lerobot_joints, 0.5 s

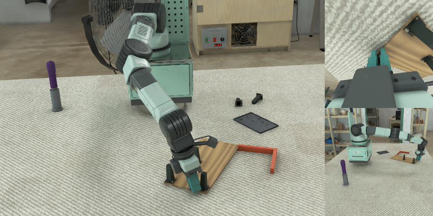R joints 13 93 64 44 -59 68 96, 633 85 23, -7 23 -97, -96 -30 0, 11. Camera 1819 -7 840, -91 0 -42, 3 100 -4
{"j1.pos": 13.4, "j2.pos": 93.2, "j3.pos": 63.7, "j4.pos": 44.4, "j5.pos": -58.5, "j6.pos": 67.5, "j7.pos": 96.1, "grip.pos": 12}

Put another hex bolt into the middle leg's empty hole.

{"j1.pos": 17.7, "j2.pos": 87.9, "j3.pos": 62.7, "j4.pos": 53.2, "j5.pos": -57.7, "j6.pos": 67.5, "j7.pos": 99.6, "grip.pos": 12}
